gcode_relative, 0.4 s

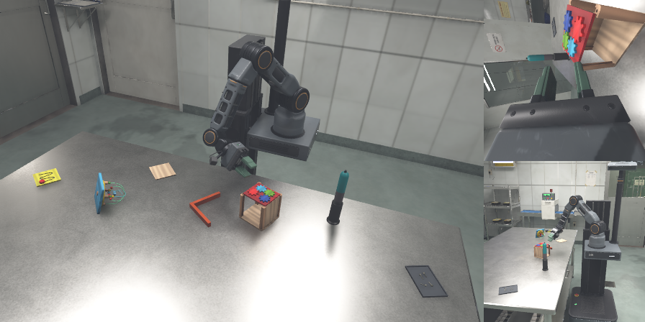R 15 -430 153, 88 -35 -33, -41 -19 -89, 33. Base. Camera 321 -1443 872, -26 80 -54, 94 34 5

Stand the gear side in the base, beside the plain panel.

G91 G1 X-3.6 Y-0.5 Z-15.3 A4.4 B-12.2 C-10.9 S33.4
